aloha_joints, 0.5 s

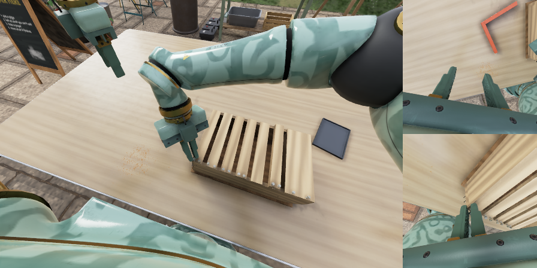R joints 118 -18 -107 80 -91 108 8, 350 97 97, -27 -30 -92, 75 -66 0, 6. L joints 148 66 -115 114 -109 120 -25, 452 331 245, -1 0 -100, -50 -86 1, 49. Torso joints 197. Base. Head 18 57. Camera 199 22 455, 52 17 -84, 31 -95 0
[2.592, 1.146, -2.010, 1.985, -1.904, 2.091, -0.441, 0.44, 2.065, -0.319, -1.872, 1.396, -1.586, 1.882, 0.132, 0.06, 0.197, 0.000, 0.000, 0.000, 0.313, 0.993]

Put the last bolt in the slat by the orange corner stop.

[2.592, 1.147, -2.010, 1.985, -1.904, 2.091, -0.441, 0.44, 2.065, -0.318, -1.872, 1.397, -1.585, 1.883, 0.133, 0.19, 0.197, 0.000, 0.000, 0.000, 0.313, 0.993]
